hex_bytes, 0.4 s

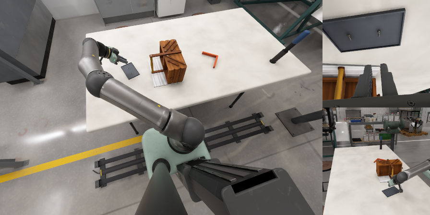R -259 574 620, 57 76 31, -48 0 88, 13. Base. Camera 660, 0 91 40, 100 0 0

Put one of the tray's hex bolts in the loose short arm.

9858539527D27CA7CFE0D800800800
